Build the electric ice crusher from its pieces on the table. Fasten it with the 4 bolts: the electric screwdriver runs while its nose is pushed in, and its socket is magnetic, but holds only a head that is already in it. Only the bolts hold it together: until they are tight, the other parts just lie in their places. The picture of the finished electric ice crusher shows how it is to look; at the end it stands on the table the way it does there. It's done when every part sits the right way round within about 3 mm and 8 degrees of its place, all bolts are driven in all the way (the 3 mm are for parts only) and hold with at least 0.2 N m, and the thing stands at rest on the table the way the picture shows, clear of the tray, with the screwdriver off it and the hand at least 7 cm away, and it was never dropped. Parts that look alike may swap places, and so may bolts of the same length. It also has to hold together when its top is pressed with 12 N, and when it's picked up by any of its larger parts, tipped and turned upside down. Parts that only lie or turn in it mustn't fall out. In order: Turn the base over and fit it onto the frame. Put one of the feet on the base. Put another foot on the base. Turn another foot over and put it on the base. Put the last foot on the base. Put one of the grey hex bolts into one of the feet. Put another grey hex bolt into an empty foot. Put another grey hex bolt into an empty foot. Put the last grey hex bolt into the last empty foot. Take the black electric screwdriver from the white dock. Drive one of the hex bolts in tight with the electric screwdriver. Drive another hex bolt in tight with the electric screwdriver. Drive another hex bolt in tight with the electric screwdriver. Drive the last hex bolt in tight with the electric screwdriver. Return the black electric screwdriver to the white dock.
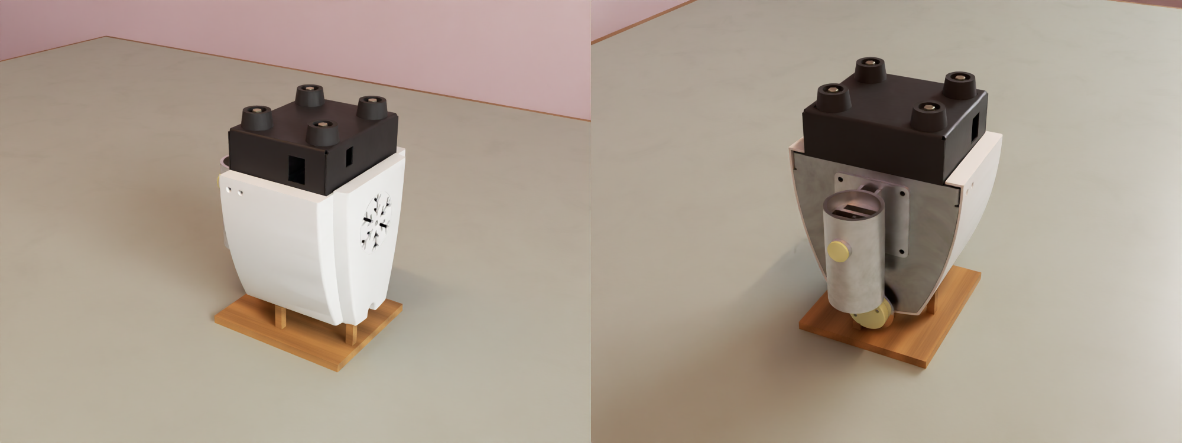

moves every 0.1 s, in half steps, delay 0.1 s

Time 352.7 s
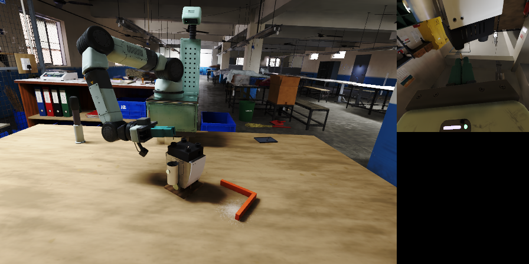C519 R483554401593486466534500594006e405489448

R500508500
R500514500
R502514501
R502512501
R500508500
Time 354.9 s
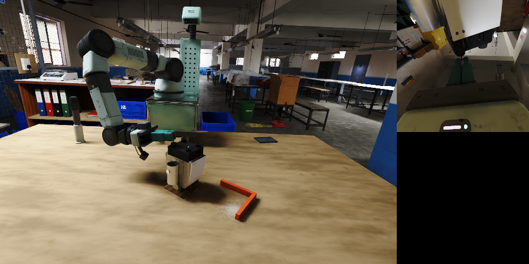C519 R483558401593486466534500594006e406492447

R500502500
R500502500
hold
R500502500
R500502500
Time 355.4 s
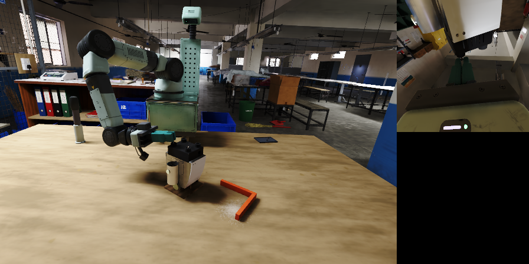C519 R483559401593486466534500594006e407493447

R500502500
R500502500
R500502500
R500502500
R500504500
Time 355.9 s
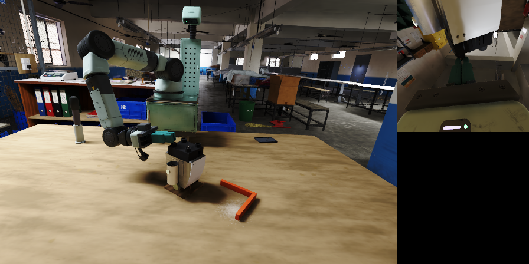C519 R483559401593486466534500594006e407493446

hold
R500502500
R500502500
hold
R500504500
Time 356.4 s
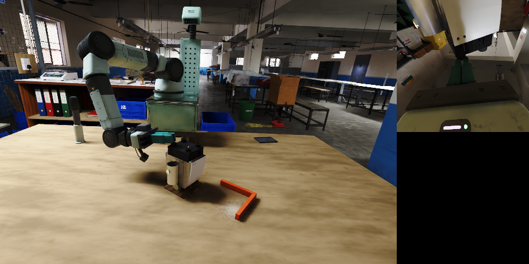C519 R483560401593486466534500594006e407494446

hold
hold
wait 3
Re531486481
hold
hold
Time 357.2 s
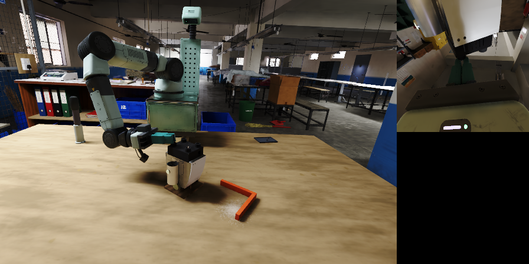C519 R483560401593486466534500594006e410492444

hold
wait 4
R500500500
R500498500499500502510
hold
R500498500500500500500
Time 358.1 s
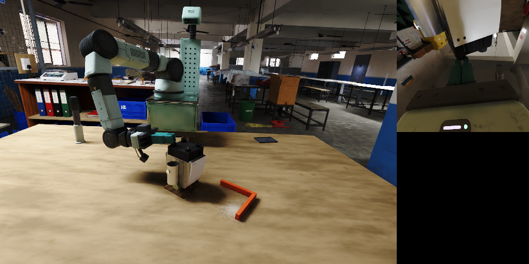C519 R483560401593486466534500594016e410492444

hold
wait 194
R500498500
R498494499
R501486498
R503474500
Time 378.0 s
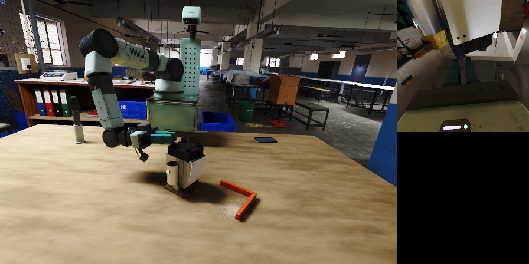C519 R483559401593486466534500594016e410491444

R512460501502502501500
R526450499502504504500
R544446497503508507500
R566452498503512510500
R580464501505516514500
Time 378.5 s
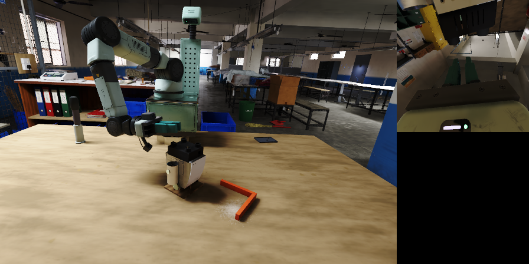C519 R490548401592490462538500592016e415477446

R595476502508522516500e562444493
R600488506512526518500
R602496512513526519500
R595504519515526521503
R594506526515528521500
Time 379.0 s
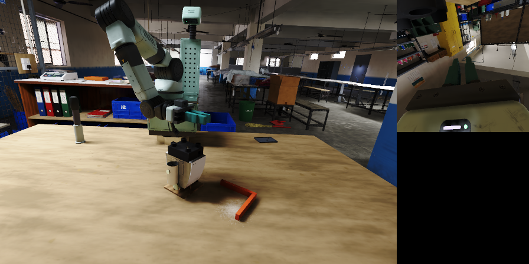C519 R512543402584506446554499584016e429466444

R593510532515528521500
R593516538518530520495
R588518539519530518500
R592518544518530516500
R590518546518528516500
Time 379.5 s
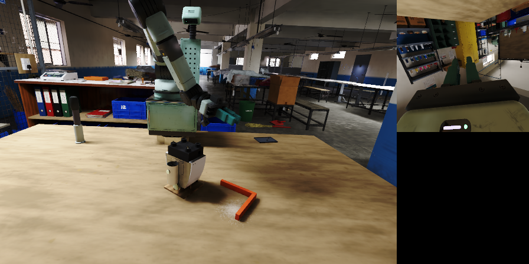C519 R539547412563530428575500566014e466458442

R587522551519528514500
R582522557521530512500
R577524561521530512500e603512525
R575522564523528512500
R572524572523526509503
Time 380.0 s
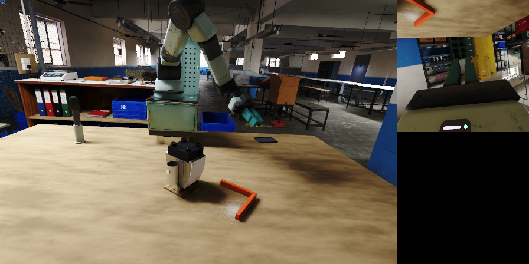C519 R561552426539550422589500545014e495460448

R569528579521526508500
R563530580521526508500e584540527
R562530582521526508496
R557530581523526506500
R560532588522526504500e573550533
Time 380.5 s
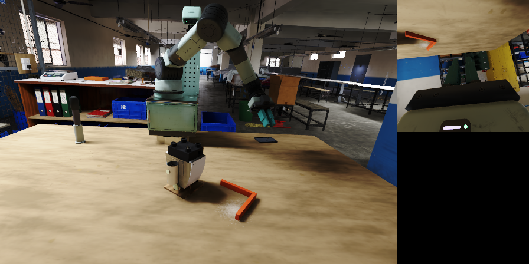C519 R578559447517566427597500523017e517470456

R555534591522524504507
R551534596520524502500
R547532598520524500500
R541532594520522500500e552552540
R538536594520522500500
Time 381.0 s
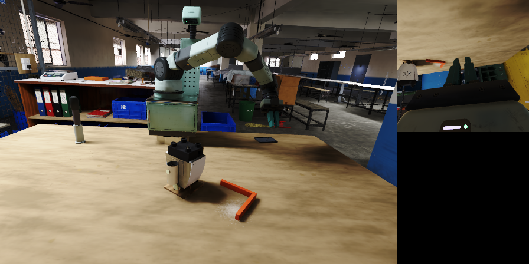C519 R591567469502578438600500502013e532480465

R535538595518522498500
R531540597517520497500
R527542599518518496500
R526542600518518496500
R524542594515516496500
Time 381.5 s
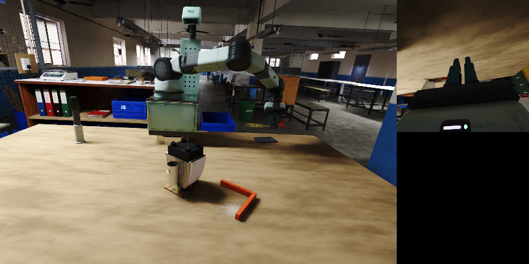C519 R600578497492589455598500481013e545496481

R519548590512514497500e528552553
R515554582510510497500
R509552563507506497500
R506546546504504498500
R504534528
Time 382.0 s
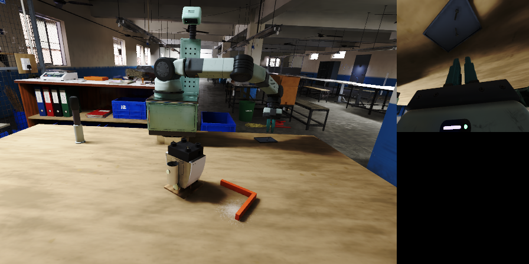C519 R604591518489593464596500471013e551508494

R502520514
R501510506
hold
hold
hold
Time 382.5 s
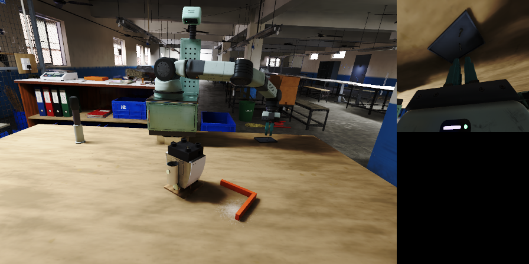C519 R604595521489593464596500471013e551510496

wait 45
R500504500500502500500
R499512502500504500500
R499520502500506500500
R500526503500506500500
R500526503500506500500
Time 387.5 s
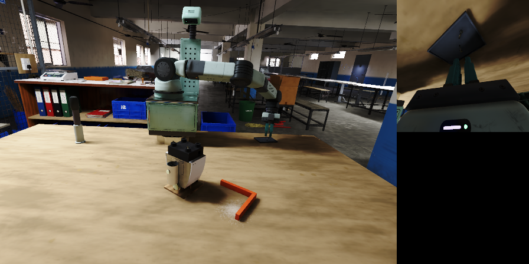C519 R604598521488593464595500468013e552512497

R499522502
R499516502
R500510500
hold
hold
